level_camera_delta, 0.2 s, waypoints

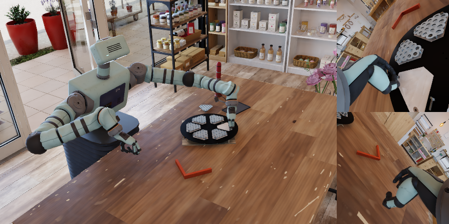R -219 860 1211, 0 100 0, 89 0 -45, 18, tips 14 18 91, 14 60 92, 5 36 62. L 260 967 1548, 0 100 3, 2 -3 100, 0, tips 15 -31 90, 16 -45 92, 5 -37 57. Base. Camera 1007, -3 48 88, 100 7 0

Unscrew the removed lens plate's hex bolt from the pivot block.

R500500500500500500501t500500500i500500500m500500500 L500501500500499500501t501497498i501505497m500500498 B500500500
